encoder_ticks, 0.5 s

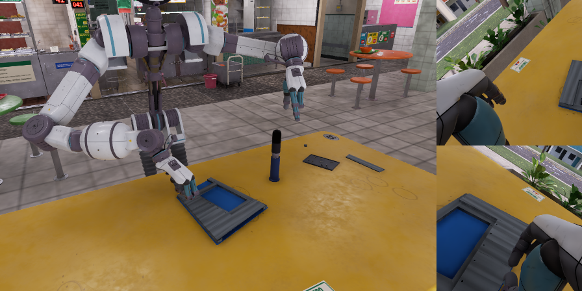R joints 50 44 -58 113 31 -59 45, 618 -84 817, -2 12 -99, 94 34 2, 2, tips 24 42 133, 27 75 135, 9 54 93. L joints 63 72 -40 117 70 -66 20, 644 360 1090, 0 1 -100, -94 34 1, 84, tips 22 14 152, 22 -127 154, 9 -54 92. Torso joints 519. Base. Camera 1529 -368 1458, -83 38 -42, 43 90 -3
2619,2552,1387,3338,2395,1377,2555,2,24,42,133,27,75,135,9,54,93,2760,2868,1590,3379,2841,1292,2272,84,22,14,152,22,-127,154,9,-54,92,519,0,0,2048

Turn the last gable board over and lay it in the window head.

2619,2552,1387,3338,2395,1376,2556,2,24,43,133,26,74,135,9,54,93,2748,2879,1591,3376,2824,1301,2299,68,21,1,153,22,-115,155,9,-54,92,519,0,0,2048
